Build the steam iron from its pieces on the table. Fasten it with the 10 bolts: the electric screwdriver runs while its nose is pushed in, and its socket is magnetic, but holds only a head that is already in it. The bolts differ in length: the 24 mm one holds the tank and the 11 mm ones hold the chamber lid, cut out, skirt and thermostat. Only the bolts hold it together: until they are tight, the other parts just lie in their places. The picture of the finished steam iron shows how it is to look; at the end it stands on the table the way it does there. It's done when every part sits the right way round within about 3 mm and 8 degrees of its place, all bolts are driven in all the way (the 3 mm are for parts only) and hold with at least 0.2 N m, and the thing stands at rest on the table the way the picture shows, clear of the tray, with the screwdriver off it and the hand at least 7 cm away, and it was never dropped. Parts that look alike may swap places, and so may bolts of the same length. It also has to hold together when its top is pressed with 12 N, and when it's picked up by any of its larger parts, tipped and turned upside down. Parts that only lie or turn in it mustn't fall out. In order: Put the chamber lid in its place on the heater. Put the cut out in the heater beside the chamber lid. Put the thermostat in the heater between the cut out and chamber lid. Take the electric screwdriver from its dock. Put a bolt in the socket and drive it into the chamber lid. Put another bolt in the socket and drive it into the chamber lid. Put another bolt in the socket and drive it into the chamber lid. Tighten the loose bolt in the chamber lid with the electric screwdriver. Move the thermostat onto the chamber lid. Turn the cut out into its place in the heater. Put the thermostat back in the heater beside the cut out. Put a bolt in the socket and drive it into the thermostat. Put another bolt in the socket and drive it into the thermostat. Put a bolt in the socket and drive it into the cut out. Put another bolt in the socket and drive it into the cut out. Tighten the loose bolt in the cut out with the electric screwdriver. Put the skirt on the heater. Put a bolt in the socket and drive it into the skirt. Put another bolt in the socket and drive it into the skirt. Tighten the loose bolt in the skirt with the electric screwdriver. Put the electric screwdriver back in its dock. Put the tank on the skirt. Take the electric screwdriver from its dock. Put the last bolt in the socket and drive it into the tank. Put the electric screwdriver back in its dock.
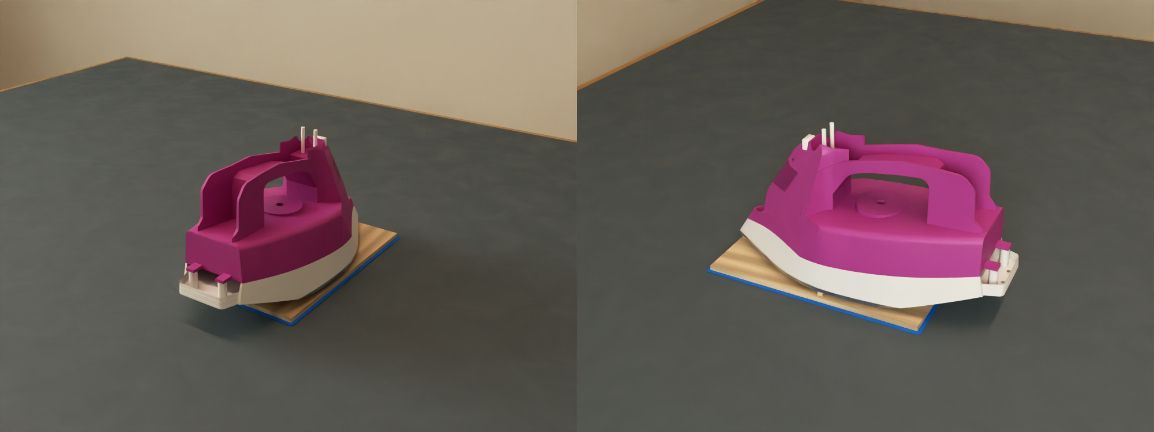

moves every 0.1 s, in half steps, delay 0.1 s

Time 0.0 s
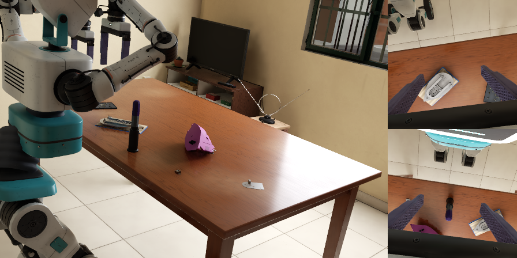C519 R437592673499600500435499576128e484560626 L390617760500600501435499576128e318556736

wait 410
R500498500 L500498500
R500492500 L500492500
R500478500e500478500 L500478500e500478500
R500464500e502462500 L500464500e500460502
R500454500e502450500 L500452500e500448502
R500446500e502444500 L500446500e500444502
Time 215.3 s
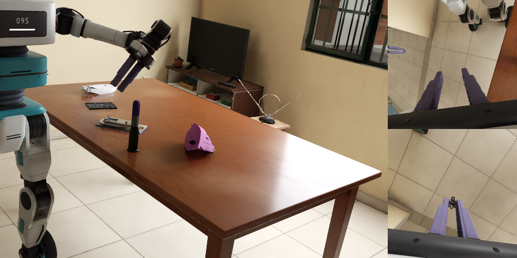C519 R320667541501600500588499452017e261573579 L442608655449581470538552577043e450579741

R536500499500494500500 L512502527500494500500 B495500471
R538500499500494500500 L514500529500494500500 B496500479
R540500499500492502500 L514500529500494500500 B497500486
R540500499500492502500 L512502529500492502500
R536498497500494500500e529500488 L512500527500492502500 B494500499
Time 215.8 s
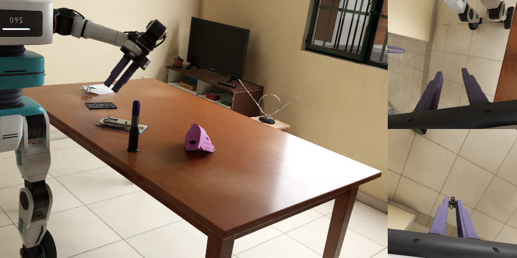C519 R311667544501600500586499448017e253576585 L439608652448581473541552575043e451579738

R530500499500494500500 L510498521 B484500500
R518498502 L503498516500498500500 B471500500
R506498503 L497498510 B459500500
R502502500498500498500 L497504506 B449500500
R500498500 L500498502 B443500499
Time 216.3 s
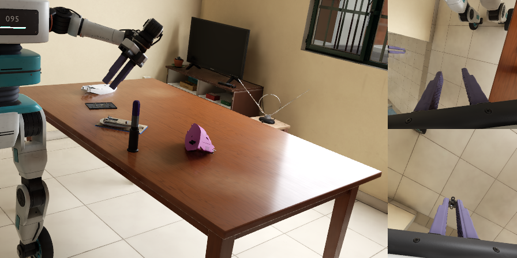C519 R310667552501600500587500452017e251576591 L433608665448581471538552576043e443579752

R498496502 B438500499
B436500499
R500504500 L500506502 B437500500
L500506500 B441500500
B448500500
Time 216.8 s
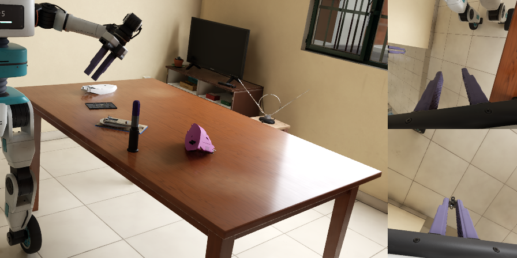C519 R287667577501600500587499451017e228576616 L411608690449581471538552576043e421579777

B456500500
B466500500
B477500500
B490500500
R504498498 L504498500 B499500503
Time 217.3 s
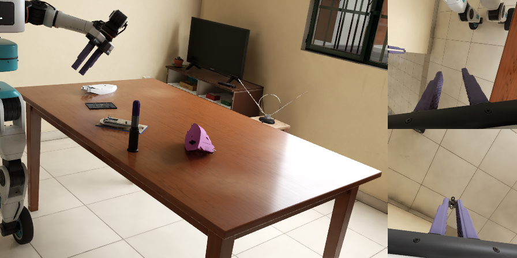C519 R273667594502600500587498451017e214576633 L396609707449581471538552576043e406579794

R512498499502498500500 L505498506502498500500 B504500511
R526498500502494500500 L508498519500494500500 B506501521
R538498501500492502500 L510500529500492500500 B507501530
R544498504498492502500 L511500533500492500500 B509500538
R544500504498492500500 L509500533500492500500 B511500547
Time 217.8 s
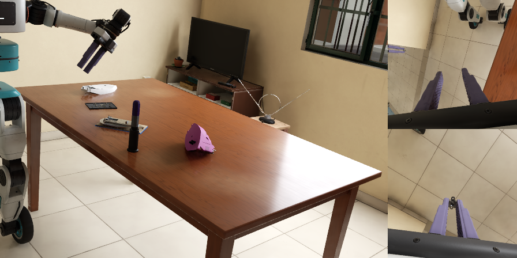C519 R288667593501600501591499460017e226577628 L401608716452581466531552580043e404578805

R542502504500494500500 L505500531500494500500 B513501554
R541500508500494500500 L505502533500494502500 B515501561
R537498509498494500500 L503502530500494502500 B517501567
R531500509498494500500 L502498526500494500500 B518501572
R525500508500494500500 L500500522500494500500 B519501575
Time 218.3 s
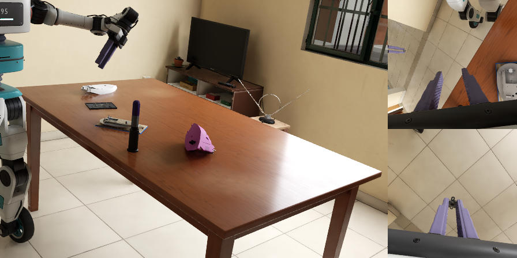C519 R339667597501600500599499486017e269579615 L412608747463581454508552585043e391576835

R521500510 L498500518 B519501578
R517500510500496498500 L497500514500498500500 B520502580
R511500507 L497500512 B520502581
R508498505 L497500508500498500500 B520502581
R502498502 B520501579
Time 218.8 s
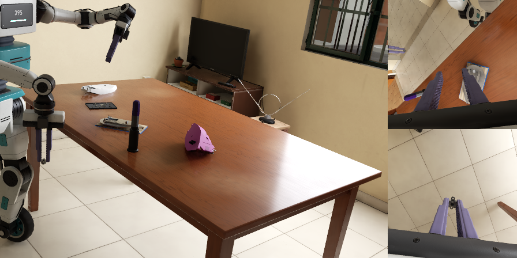C519 R395667619501600501598499520017e323579614 L415608785480581444479552583043e367574862

R496498496 L502500496 B519501576
R493500491500502500500 L505500490500502500500 B518501572
R489500489 L505500490500504500500 B517501568
R487500487500504500500 L507500489500504500500 B515501562
R486500481 L511500485500504502500e523502492 B514501555
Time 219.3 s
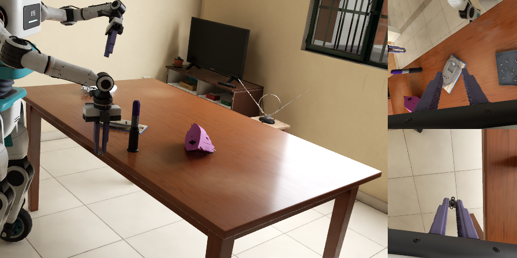C519 R436667650501600501589499546017e368579626 L410608815496581441457552574043e342575875

R482500474500506500500 L514500481500506502500 B512501548
R482500470500506500500 L516498477502508500500 B510500540
R481500466500506500500 L518500477502506500500 B508500532
R479500464500508500500 L520500476500506500500 B506500523
R477500462500508500500 L522500474500508500500 B503500513
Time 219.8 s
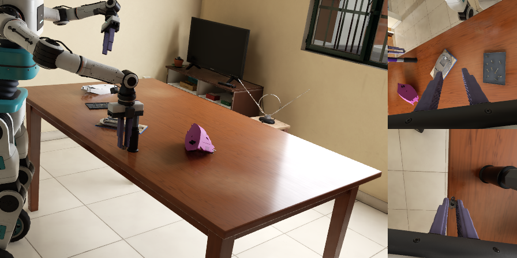C519 R452667667500600501582499557017e389579633 L406608828503581441449552568043e333576878

R477500460502508500500 L525500472500508500500
R479500462502508500500 L522500474500508498500
R484500473500506500500 L516500481500506498500
R491500485 L509500491
hold
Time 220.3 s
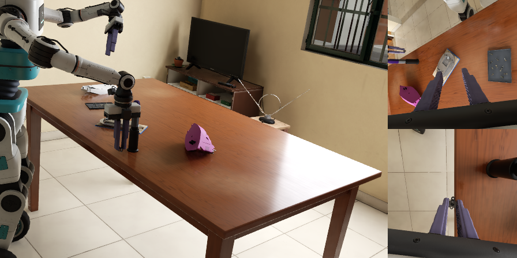C519 R449667660501600501585499552017e385577628 L411608823500581441452552571043e340578876

L500500498500500500500
hold
hold
hold
hold
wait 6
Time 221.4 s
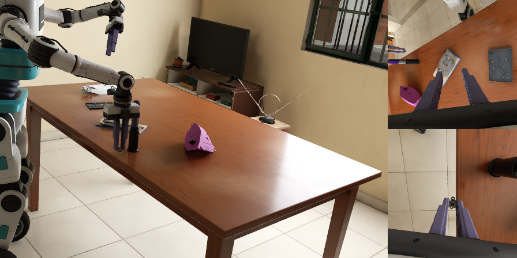C519 R449667660500600501585499552017e385577628 L411608823500581441452552571043e340578875

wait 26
R498500502
R493498507500506500500
R484496519502516500500
R471492536504528500500
R457490553506540503500
R448490568508550503500
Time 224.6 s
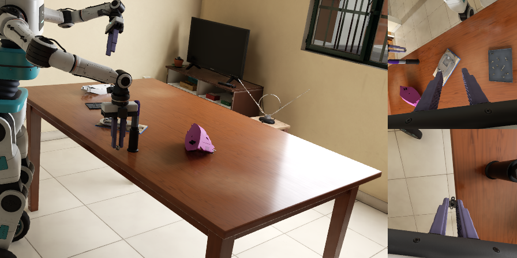C519 R445666664501600502591498542017e384577627 L411608823500581441452552571043e340578875

R443490575510554503500
R443488579508556503500
R445486582508558505500
R451488584507558507500
R457490585505558506500
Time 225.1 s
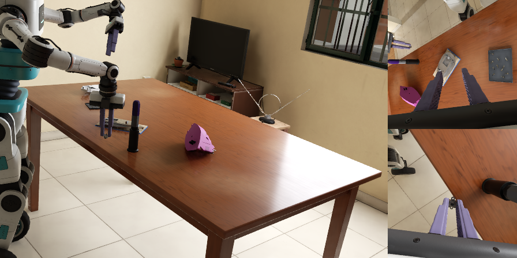C519 R431663685501600509600499492017e382577626 L411608823500581441452552571043e340578875

R461492583503556506500
R465492581503556506500e531510531
R473494584503556506500
R480496587501554506500
R484498589499554506500
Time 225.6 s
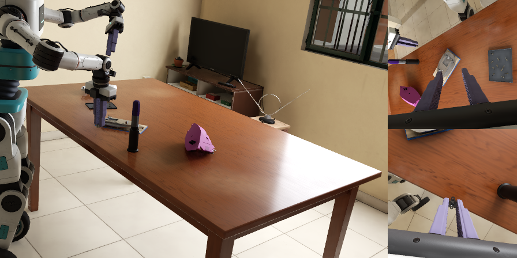C519 R421660708501599512582506443017e389580633 L411608823500581441452552571043e340578875

R490500588497554506500
R498502590498554504500
R504504593498554504500
R508506595496554504500
R512508597494552503500
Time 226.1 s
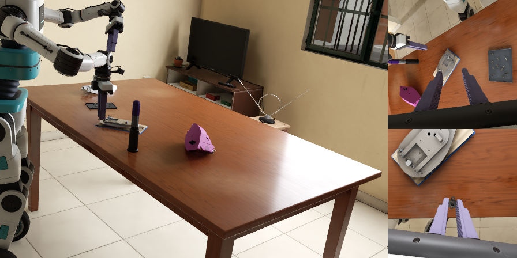C519 R419661733501600509544508410017e402588653 L411608823500581441452552571043e340578875

R516508598494552501500e527512611
R518508598494552501500
R520510590494548499500
R519514580494542499500
R517518560496532498500
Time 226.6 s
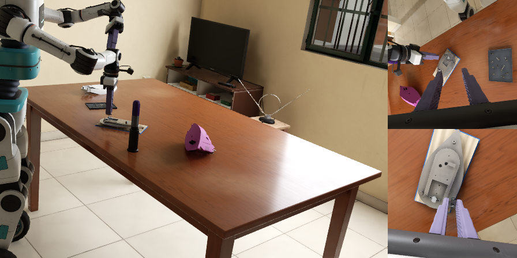C519 R423663759500600502496502400017e408592684 L411608823500581441452552571043e340578875

R511520539498520498500
R504518518500510498500
R501514506
hold
hold
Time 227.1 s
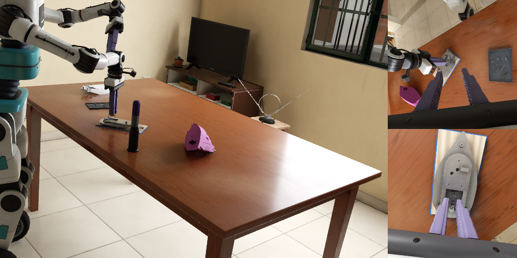C519 R426668769501600499479499402017e407594696 L411608823500581441452552571043e340578875

hold
hold
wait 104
R500504498
R502508498
R504516498
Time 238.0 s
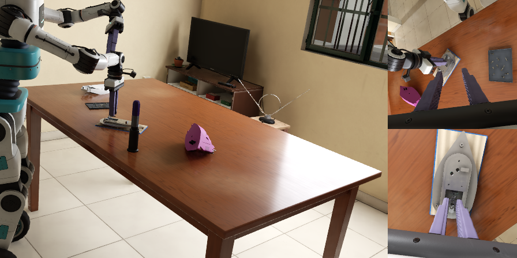C519 R426669768501600499479499402017e407594696 L411608823500581441452552571043e340578875

R502522498500500502500
R500522498
R500518500
R500514500
R500510500
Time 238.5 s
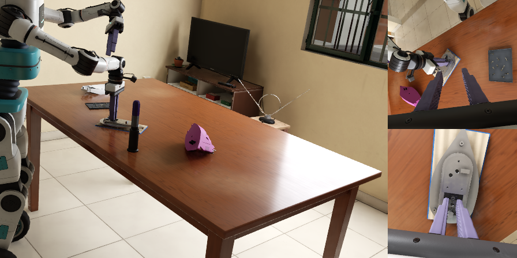C519 R427674768500600499479499402017e406596696 L411608823500581441452552571043e340578875

R498506500
hold
R498504500500500500500
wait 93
R498504500500500500508
hold
R498504500500500502514
R498504500500500502507
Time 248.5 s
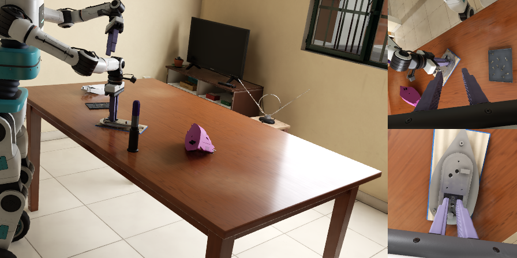C519 R427674768501600499479499402017e405596696 L411608823500581441452552571043e340578875

hold
hold
hold
hold
R500500500
R500484500
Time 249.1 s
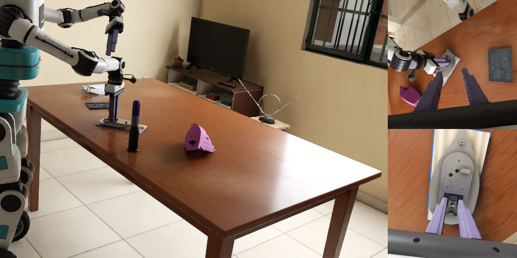C519 R426675768500600499479499402024e405596696 L411608823500581441452552571043e340578875

R500464500
R502458500
R502464500
R500480500
R500492500
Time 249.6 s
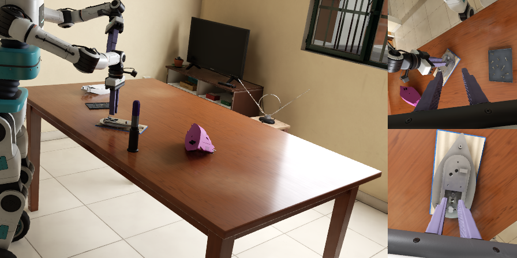C519 R427666768500600499479499402024e407593695 L411608823500581441452552571043e340578875

hold
hold
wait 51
R500500498500496500504 L498502500500502498503
R503496490498490498500 L496510502503508494500
R508488481496478498505 L492524503505518488495
